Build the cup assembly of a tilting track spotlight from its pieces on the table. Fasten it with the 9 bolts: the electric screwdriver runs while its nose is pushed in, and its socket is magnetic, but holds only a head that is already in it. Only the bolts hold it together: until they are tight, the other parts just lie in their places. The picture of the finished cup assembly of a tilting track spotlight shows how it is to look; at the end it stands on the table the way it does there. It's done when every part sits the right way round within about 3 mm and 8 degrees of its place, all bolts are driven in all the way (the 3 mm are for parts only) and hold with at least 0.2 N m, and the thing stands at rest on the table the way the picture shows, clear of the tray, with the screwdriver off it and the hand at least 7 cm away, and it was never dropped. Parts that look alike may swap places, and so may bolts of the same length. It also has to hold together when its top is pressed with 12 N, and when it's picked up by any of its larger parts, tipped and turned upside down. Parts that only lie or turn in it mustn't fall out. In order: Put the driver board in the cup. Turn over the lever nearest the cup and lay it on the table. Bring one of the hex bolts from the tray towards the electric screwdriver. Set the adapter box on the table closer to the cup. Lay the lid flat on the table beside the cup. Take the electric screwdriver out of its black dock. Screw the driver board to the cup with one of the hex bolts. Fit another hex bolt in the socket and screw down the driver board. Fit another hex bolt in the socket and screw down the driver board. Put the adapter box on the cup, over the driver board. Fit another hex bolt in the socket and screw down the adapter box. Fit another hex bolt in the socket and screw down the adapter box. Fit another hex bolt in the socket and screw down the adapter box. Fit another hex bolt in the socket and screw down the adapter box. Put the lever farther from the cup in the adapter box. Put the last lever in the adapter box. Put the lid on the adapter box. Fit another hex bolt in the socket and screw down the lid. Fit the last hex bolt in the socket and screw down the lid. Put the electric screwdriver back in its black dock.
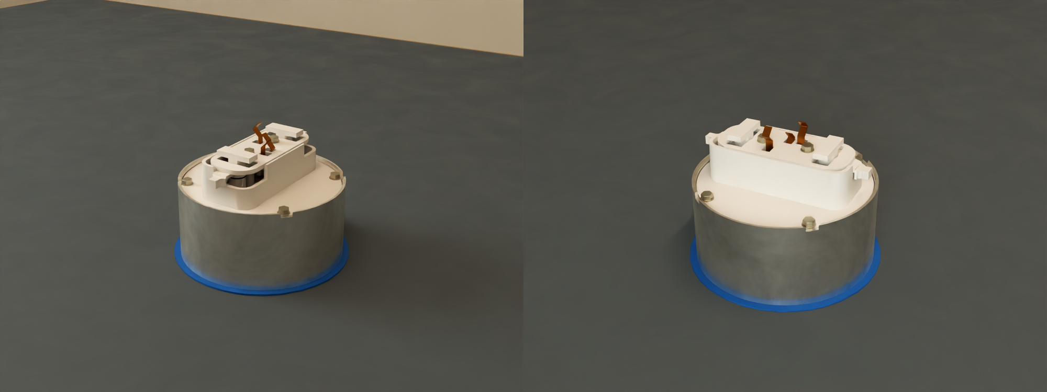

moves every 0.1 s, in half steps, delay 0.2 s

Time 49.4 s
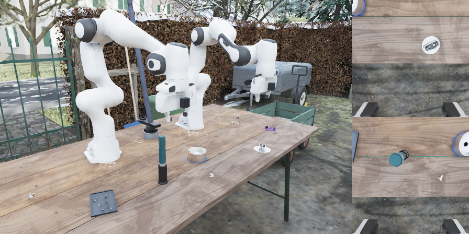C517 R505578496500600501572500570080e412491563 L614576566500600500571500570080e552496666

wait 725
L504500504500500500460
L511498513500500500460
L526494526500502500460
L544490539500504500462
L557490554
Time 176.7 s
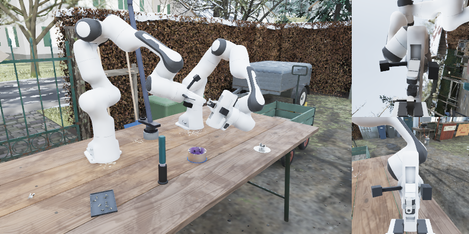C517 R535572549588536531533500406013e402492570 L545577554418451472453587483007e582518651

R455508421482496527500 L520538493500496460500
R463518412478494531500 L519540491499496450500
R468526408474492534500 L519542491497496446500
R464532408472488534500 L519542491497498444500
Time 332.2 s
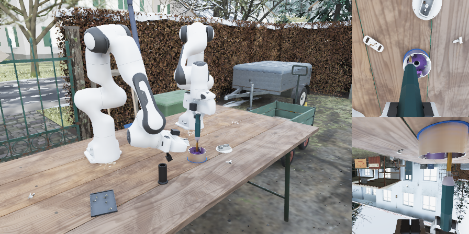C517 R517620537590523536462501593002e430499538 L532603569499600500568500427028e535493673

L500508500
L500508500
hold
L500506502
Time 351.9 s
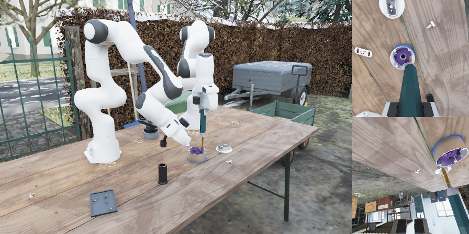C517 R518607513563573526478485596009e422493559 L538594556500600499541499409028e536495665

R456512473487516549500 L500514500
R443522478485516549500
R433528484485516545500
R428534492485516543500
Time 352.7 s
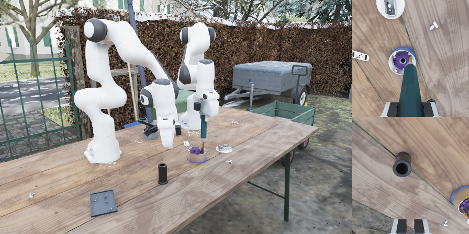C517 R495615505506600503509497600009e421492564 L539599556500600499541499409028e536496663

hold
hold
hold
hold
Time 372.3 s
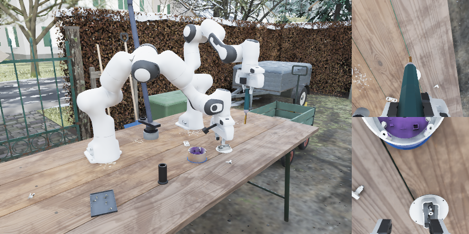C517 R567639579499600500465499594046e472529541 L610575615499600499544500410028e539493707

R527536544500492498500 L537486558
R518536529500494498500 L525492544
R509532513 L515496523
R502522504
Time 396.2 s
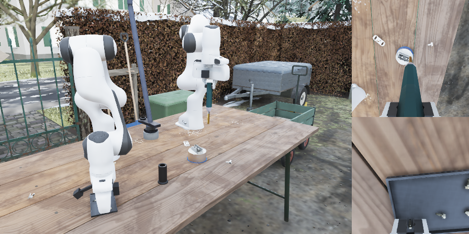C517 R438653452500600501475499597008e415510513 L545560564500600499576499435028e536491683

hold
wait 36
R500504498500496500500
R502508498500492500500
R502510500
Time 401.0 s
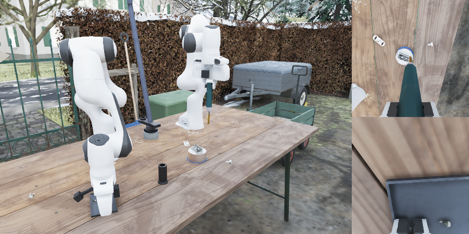C517 R438655452500600501472499596008e416511511 L545560564500600499576499435028e536491683

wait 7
R500500500500500500497
hold
hold
hold
R502500500500500500505
R504502502
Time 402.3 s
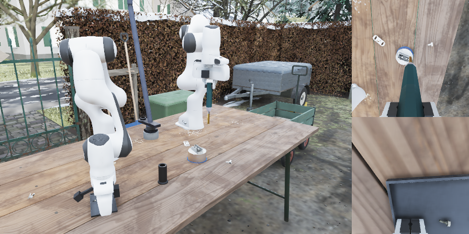C517 R438655452500600501472499596002e416511511 L545560564500600499576499435028e536491683

R506502504500500500497
R504500502500500500497
hold
R498500500
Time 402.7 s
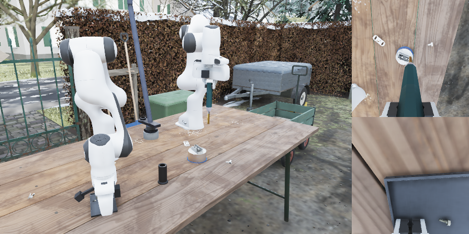C517 R439655452500600501472499596002e416511511 L545560564500600499576499435028e536491683

hold
hold
R502500500500500500508
hold
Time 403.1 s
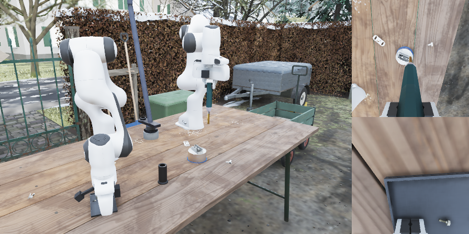C517 R438655452500600501472500596002e416511511 L545560564500600499576499435028e536491683

R500500500
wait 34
R500500500500500500515
R500500500500500500508
hold
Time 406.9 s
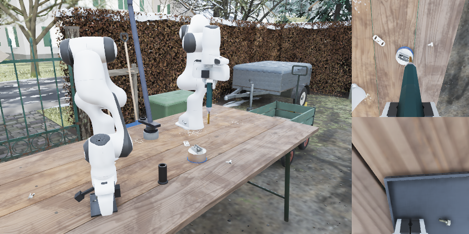C517 R439655452500600501472500596002e416511511 L545560564500600499576499435028e536491683

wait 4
R500498500
R500496500
R500492500
R498492500500500500503
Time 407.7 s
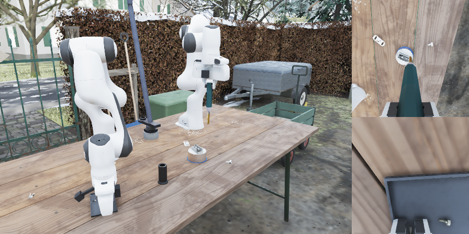C517 R439655452500600501472500596010e416511511 L545560564500600499576499435028e536491683

R498492500
R496492500
R498494500500498502495
hold
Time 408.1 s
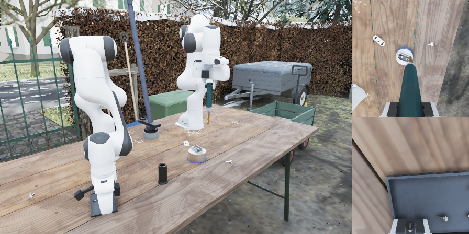C517 R438654453500600501472500596013e416510513 L545560564500600499576499435028e536491683

R500500500500500500500
hold
hold
hold
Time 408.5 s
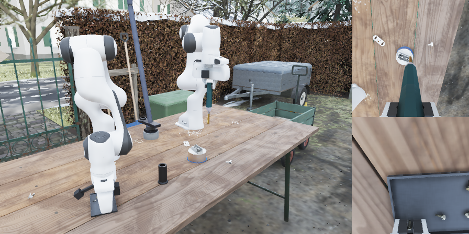C517 R438653452500600500471500596007e416510513 L545560564500600499576499435028e536491683

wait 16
R502502498500502500500
R504504498
R502506500
R500506502
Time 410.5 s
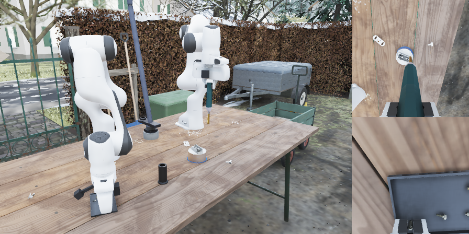C517 R438653452500600501472499596007e416510513 L545560564500600499576499435028e536491683

R500506502
R502504500
R502504498
hold
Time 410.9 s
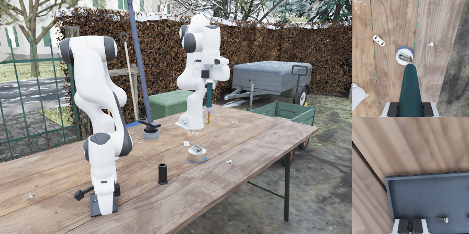C517 R438655452500600500472499596007e416511512 L545560564500600499576499435028e536491683

R502504500
R500502500
hold
hold
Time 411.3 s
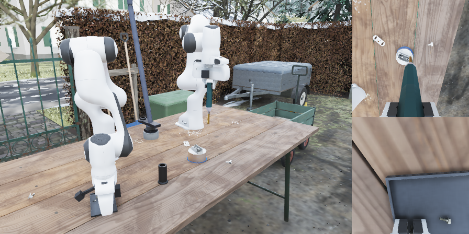C517 R439655452500600501472499596007e416511511 L545560564500600499576499435028e536491683

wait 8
R500500500500500500504
R500500500500500500504
R500500500500500500504
R502500500500500500497
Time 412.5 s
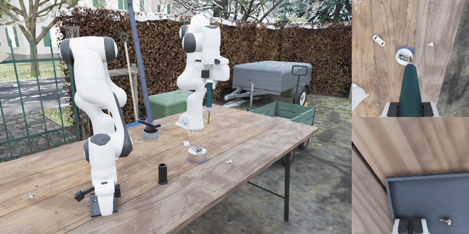C517 R438655452500600500472500596011e416511511 L545560564500600499576499435028e536491683

hold
R502500502
hold
R502500500500500500497
hold
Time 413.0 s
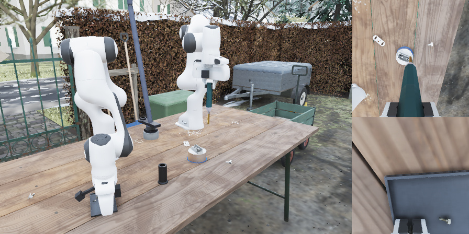C517 R439655453500600500472499596005e417511511 L545560564500600499576499435028e536491683

hold
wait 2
R498496500500500500508
R500494500
R500496498
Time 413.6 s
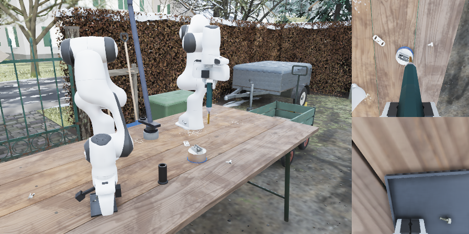C517 R439655452500600501472499596002e417511511 L545560564500600499576499435028e536491683

hold
hold
hold
hold
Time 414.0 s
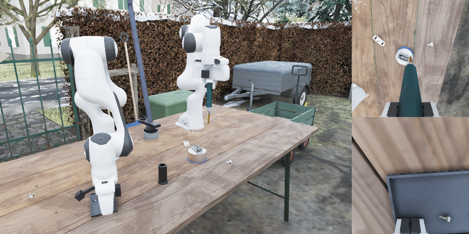C517 R439655452500600500472499596002e416511512 L545560564500600499576499435028e536491683

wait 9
R500498500500500500490
R500492500
R500484500
R504466504500500498500
R506446506
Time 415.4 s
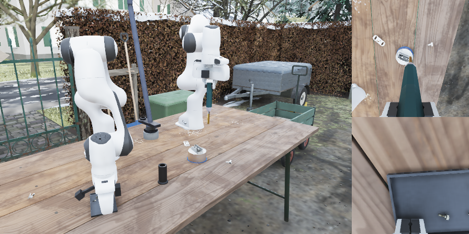C517 R439653452500600500472500596002e416510513 L545560564500600499576499435028e536491683

R511426511502500494500
R517414519504500492500
R524406528505500490500
R532406534507498486500
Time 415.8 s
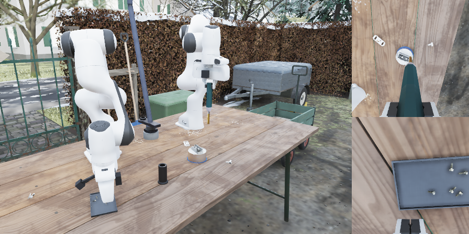C517 R441638455504600501472500596002e413501525 L545560564500600499576500435028e536491683

R538410538509498485500
R543414543509498481500
R551422551509498479500
R554428559512498475500
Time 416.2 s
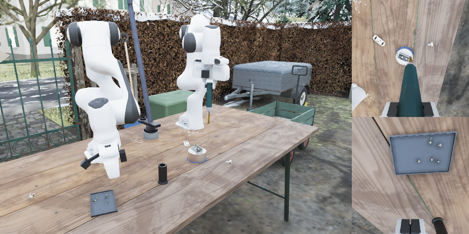C517 R449619463515599506471499596002e414494546 L545560564500600499576500435028e536491683

R556434566512496473500
R556438568512496471500
R558444568514498469500
R562450568514498467500
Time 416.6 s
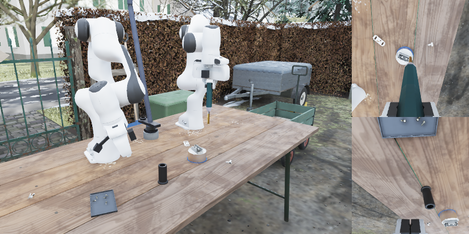C517 R461605477533593513469498595002e415491565 L545560564500600499576499435028e536491683

R566458570514496467500
R570466572512496467500
R574474575512498465500
R577480577514498465500
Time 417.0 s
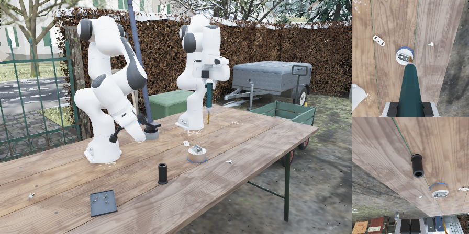C517 R474595492554582522466497594002e411492576 L545560564500600499576499435028e536491683

R577486579514496465500e489502517
R573492579512498463500
R573502577512498463500
R573514577512498465500
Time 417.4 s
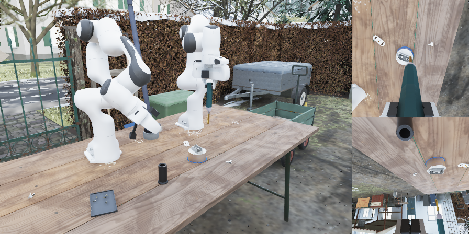C517 R491592508572563529464498593002e408493581 L545560564500600499576499435028e536491683

R572528573512498467500
R566540566512498469500
R558556560512500473500
R553568555509500477500
